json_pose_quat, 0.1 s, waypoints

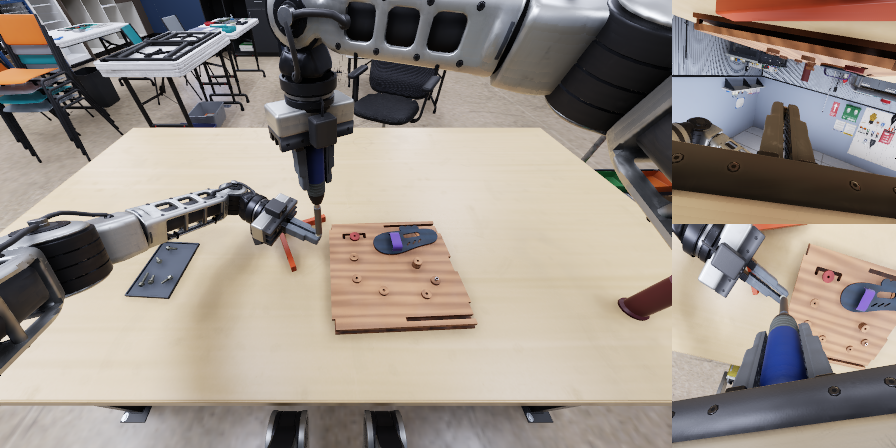R 449 35 1002, 0 1 -100, 50 -86 -1, 31. L 453 46 845, -38 -90 -18, 92 -39 0, 4. Base. Head 0 47. Camera 120 0 1241, 68 0 -73, 0 -100 0
{"right": {"position": [0.449, 0.035, 1.002], "rotation": [0.003, -0.966, -0.260, 0.002], "gripper": 0.031}, "left": {"position": [0.453, 0.046, 0.845], "rotation": [0.352, 0.642, 0.425, -0.533], "gripper": 0.004}, "base": [0.000, 0.000, 0.000], "head": [0.000, 0.819]}

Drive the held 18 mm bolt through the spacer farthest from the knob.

{"right": {"position": [0.449, 0.034, 1.002], "rotation": [-0.002, -0.965, -0.262, 0.002], "gripper": 0.021}, "left": {"rotation": [0.350, 0.644, 0.426, -0.530], "gripper": 0.000}, "head": [0.004, 0.819]}
